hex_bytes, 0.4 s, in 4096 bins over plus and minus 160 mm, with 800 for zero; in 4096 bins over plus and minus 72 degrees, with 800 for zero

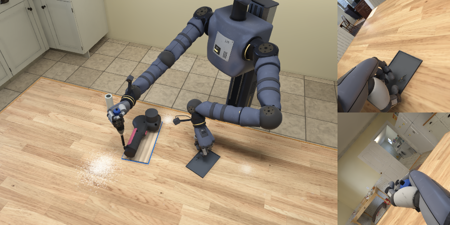R -181 746 692, 38 -3 -93, -92 -7 -38, 0, tips 37 65 103, 20 37 70, 6 36 70, -9 32 68, -22 30 67. L 152 988 740, 0 100 1, -44 -1 90, 6, tips 18 -32 106, 18 -62 108, 6 -43 74, -10 -40 66, -21 -39 60. Base. Camera 1016, 0 70 71, 100 0 0

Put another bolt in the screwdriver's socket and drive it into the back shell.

8007DE7FA7FF7FC7FCFFF800800800800800800800800800800800800800800800800800800800800800EFB800800800800800800800800800800800800800800800800800800
